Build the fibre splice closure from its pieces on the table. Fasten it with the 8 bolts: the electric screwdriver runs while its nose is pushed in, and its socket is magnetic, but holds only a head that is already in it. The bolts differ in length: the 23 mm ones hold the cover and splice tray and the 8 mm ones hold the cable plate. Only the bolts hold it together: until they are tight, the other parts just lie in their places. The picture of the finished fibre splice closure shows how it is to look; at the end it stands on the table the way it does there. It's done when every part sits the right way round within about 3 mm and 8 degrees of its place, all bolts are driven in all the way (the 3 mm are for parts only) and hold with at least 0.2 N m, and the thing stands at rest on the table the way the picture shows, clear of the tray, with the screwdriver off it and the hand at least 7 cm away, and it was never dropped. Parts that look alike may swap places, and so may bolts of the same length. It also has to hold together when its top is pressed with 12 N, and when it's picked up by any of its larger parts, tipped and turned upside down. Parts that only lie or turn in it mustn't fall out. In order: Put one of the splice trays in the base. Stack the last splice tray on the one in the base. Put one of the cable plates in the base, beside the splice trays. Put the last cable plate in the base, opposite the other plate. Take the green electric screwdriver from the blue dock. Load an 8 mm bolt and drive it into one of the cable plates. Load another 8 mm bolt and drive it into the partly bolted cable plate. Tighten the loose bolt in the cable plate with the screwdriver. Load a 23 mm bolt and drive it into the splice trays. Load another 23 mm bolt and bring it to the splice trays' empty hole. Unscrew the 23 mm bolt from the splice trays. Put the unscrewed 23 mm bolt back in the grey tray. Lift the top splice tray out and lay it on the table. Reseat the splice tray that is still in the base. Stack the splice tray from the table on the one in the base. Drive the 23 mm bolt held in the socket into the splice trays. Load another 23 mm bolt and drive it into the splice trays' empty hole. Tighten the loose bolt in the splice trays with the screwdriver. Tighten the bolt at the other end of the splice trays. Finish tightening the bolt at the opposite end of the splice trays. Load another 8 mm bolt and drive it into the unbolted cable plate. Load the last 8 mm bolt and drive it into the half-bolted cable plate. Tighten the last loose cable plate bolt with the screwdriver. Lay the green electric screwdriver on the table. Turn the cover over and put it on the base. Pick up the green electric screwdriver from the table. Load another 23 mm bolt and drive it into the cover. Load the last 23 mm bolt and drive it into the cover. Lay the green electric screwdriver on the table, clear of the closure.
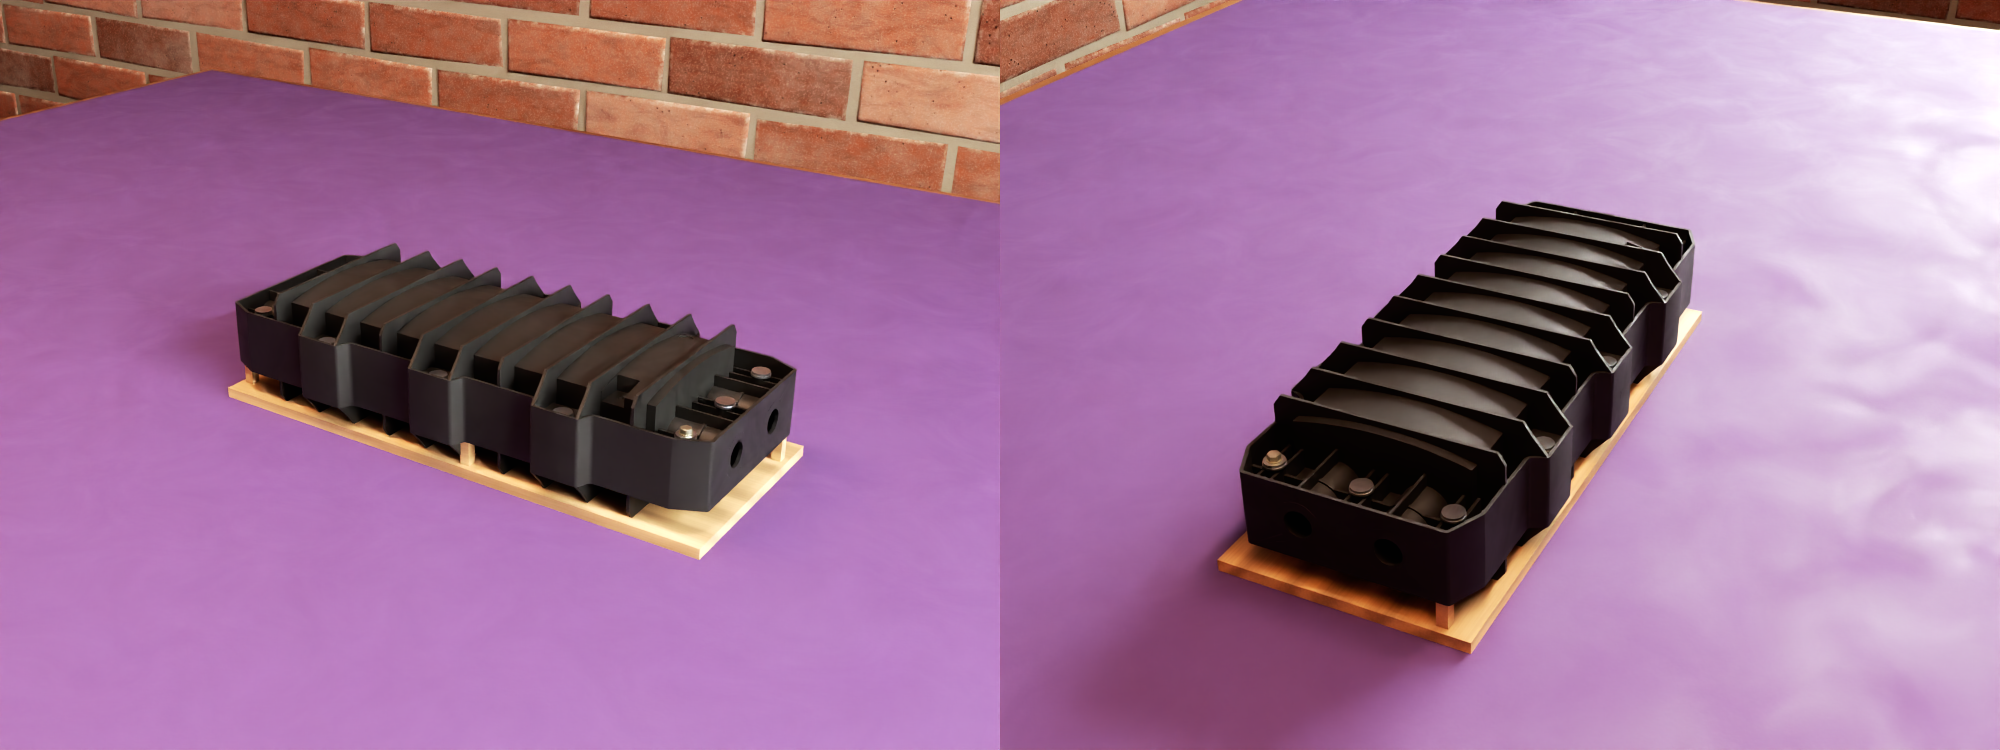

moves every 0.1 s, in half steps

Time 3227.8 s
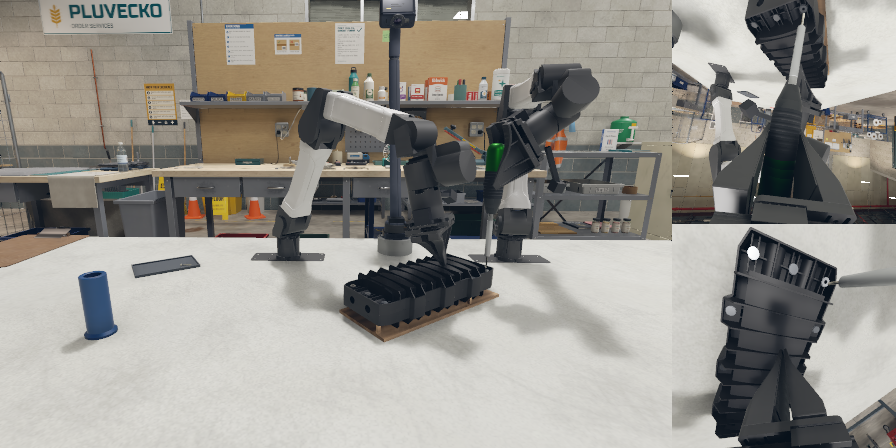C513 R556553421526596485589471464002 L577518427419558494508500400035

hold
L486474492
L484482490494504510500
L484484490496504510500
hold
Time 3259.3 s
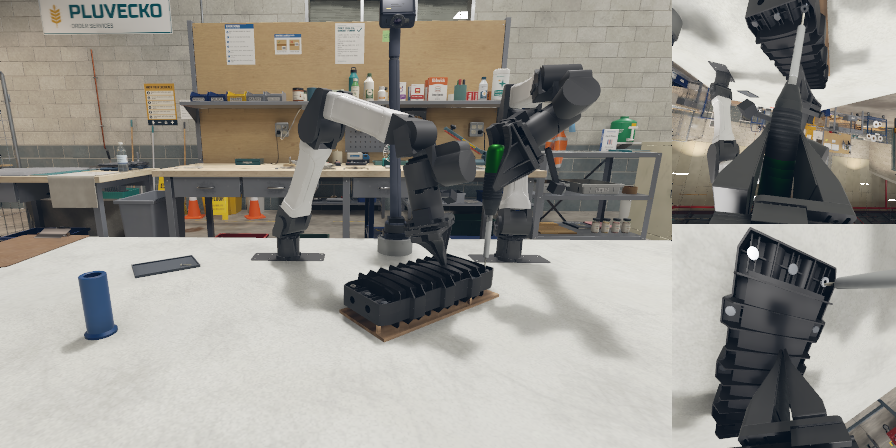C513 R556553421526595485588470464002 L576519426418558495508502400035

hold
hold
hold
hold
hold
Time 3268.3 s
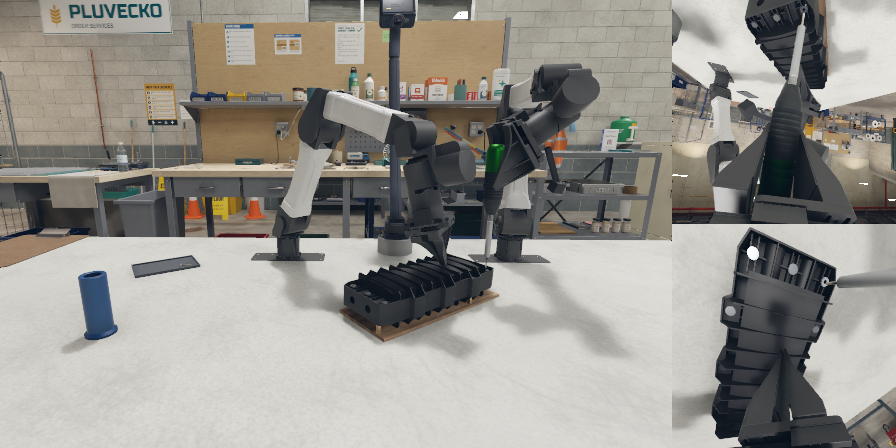C513 R557553421526595485588470464002 L577518426419558494509502400035

hold
hold
hold
hold
hold
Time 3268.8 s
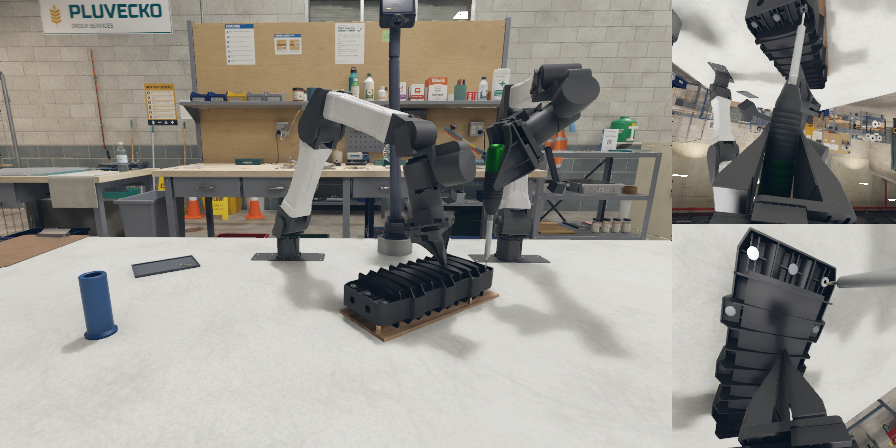C513 R557553421526595485588470464002 L577518426419558494509502400035

hold
hold
hold
hold
hold
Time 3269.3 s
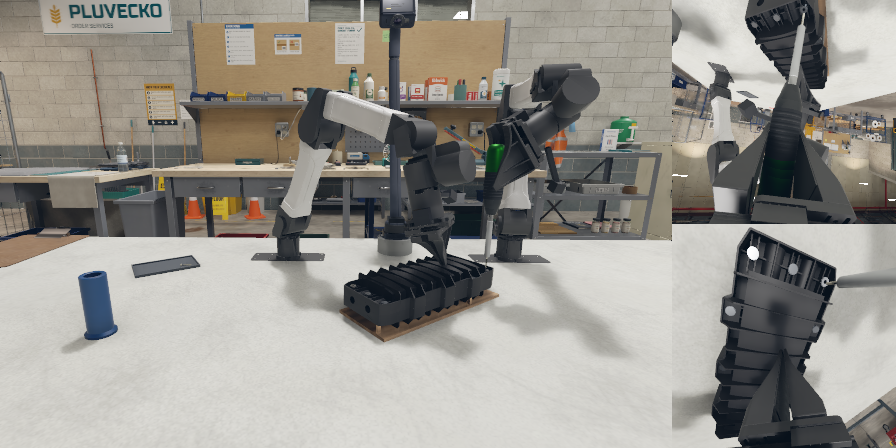C513 R557553421526595485588470464002 L577518426419558494509502400035

L492470496488500508500
L496478492492498504500
L494478492492500506500
L490474494490502510500
L486472496
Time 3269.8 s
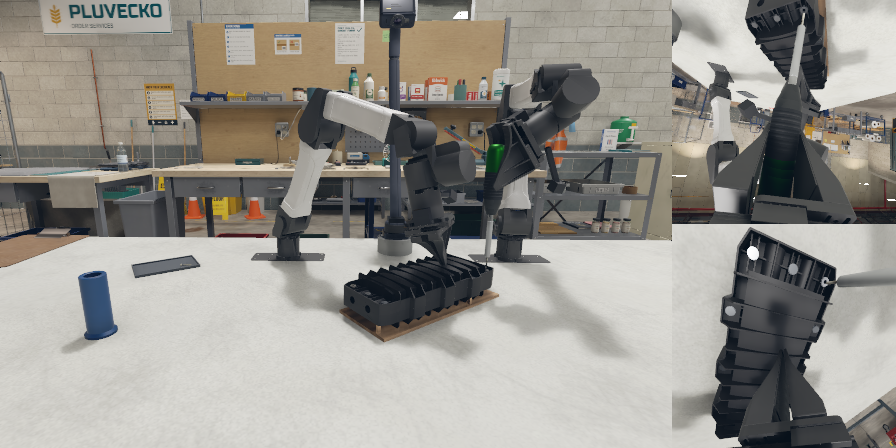C513 R557553421526595485588470464002 L577519426419558494509502400035

L486472496490504512500
hold
hold
hold
hold
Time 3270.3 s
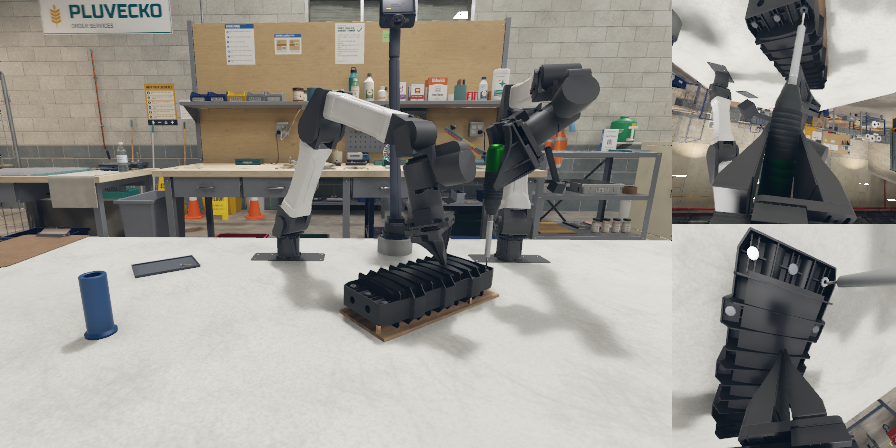C513 R557553421526595485588470464002 L577519426419558494509502400035

hold
hold
hold
hold
hold
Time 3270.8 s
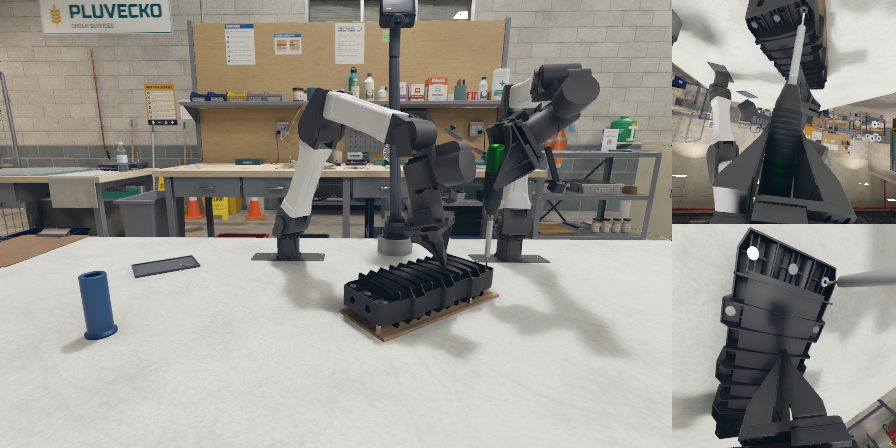C513 R557553421526595485588470464002 L577519426419558494509502400035

hold
hold
hold
hold
hold
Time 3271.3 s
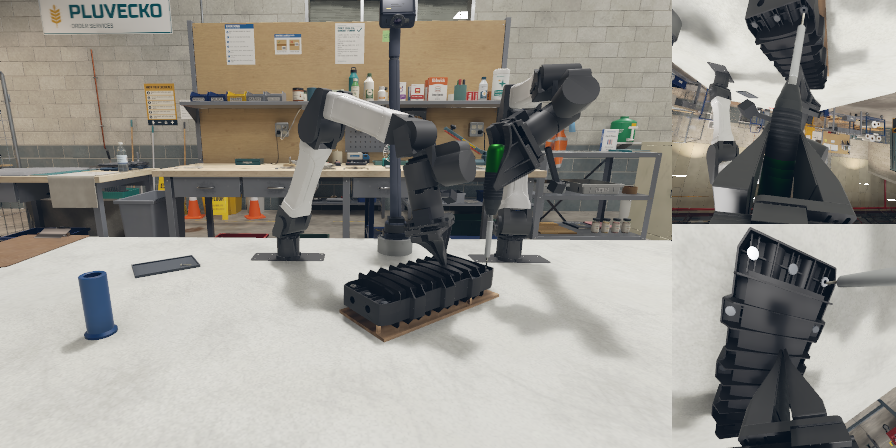C513 R557553421526595485588470464002 L577519426419558494509502400035

hold
hold
hold
hold
hold
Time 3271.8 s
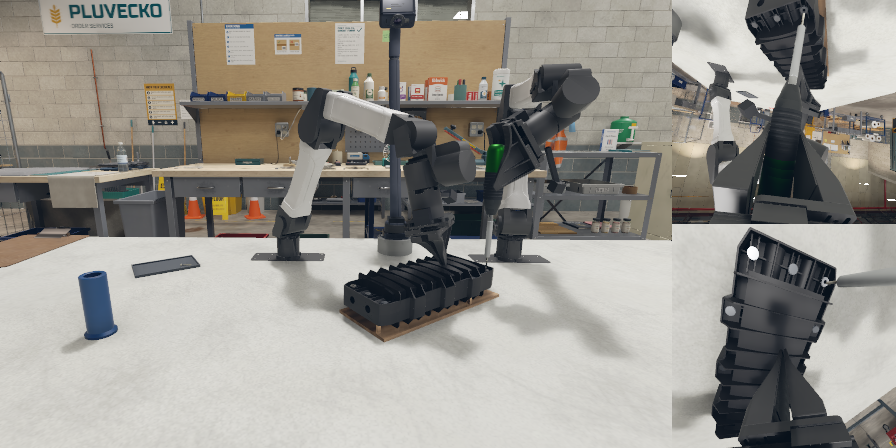C513 R557553421526595485588470464002 L577519426419558494509502400035

hold
hold
hold
hold
hold
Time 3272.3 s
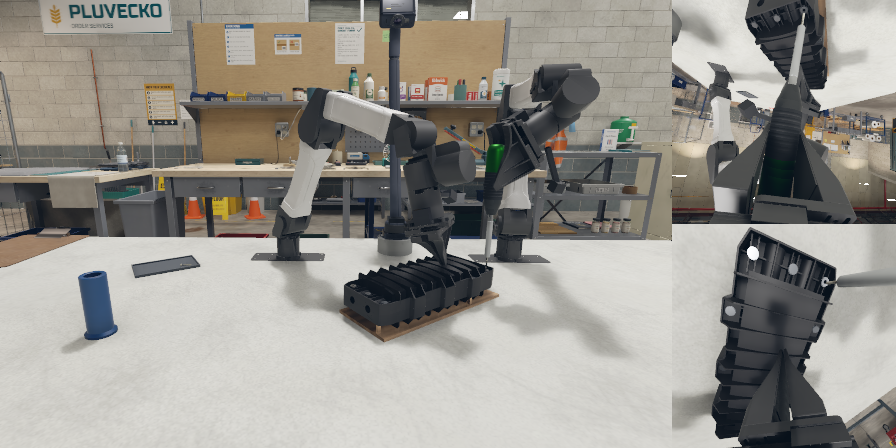C513 R557553421526595485588470464002 L577519426419558494509502400035

hold
hold
hold
hold
hold
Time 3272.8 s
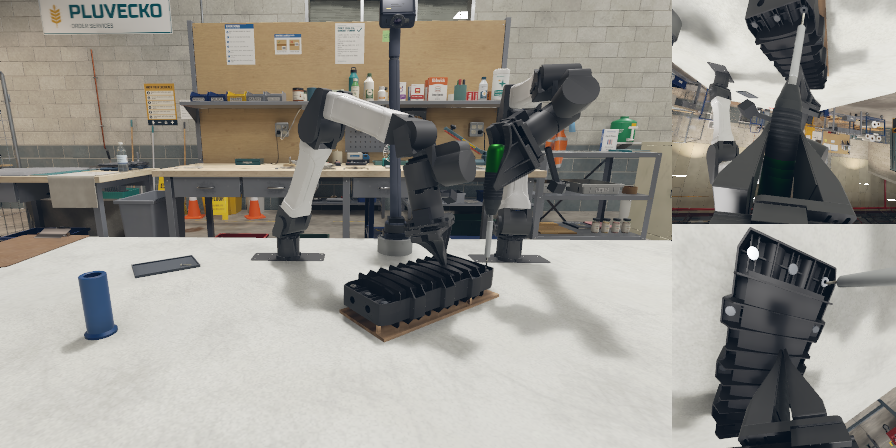C513 R557553421526595485588470464002 L577519426419558494509502400035

hold
hold
hold
hold
hold
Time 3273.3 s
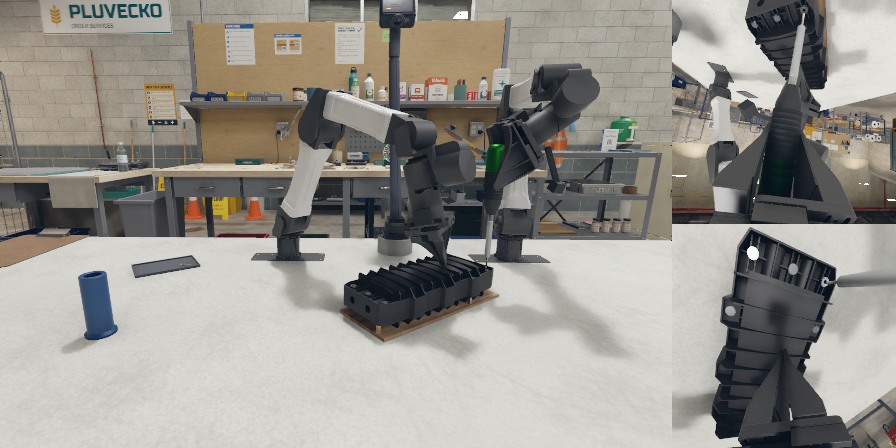C513 R557553421526595485588470464002 L577519426419558494509502400035

hold
hold
hold
L486472496488504512500
L486472496486506510500
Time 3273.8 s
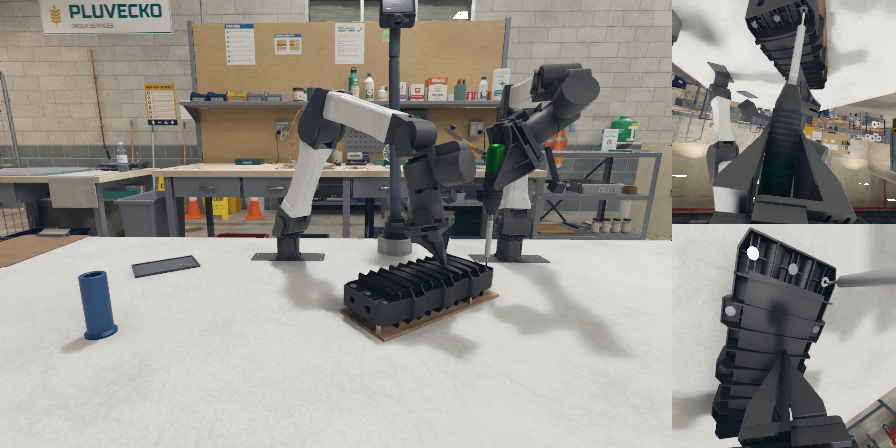C513 R557553421526595485588470464002 L577519426419558494509502400035

hold
L488472496488504510500
L488472496490504512500
hold
hold
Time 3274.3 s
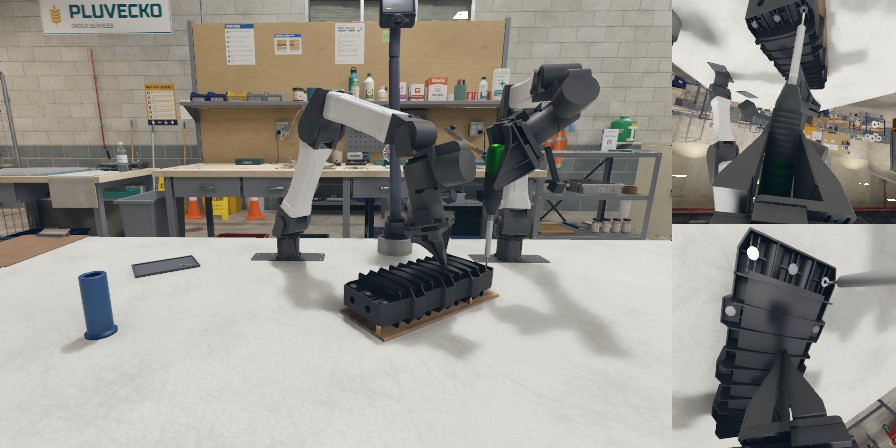C513 R557553421526595485588470464002 L577519426419558494509502400035

hold
hold
hold
hold
hold
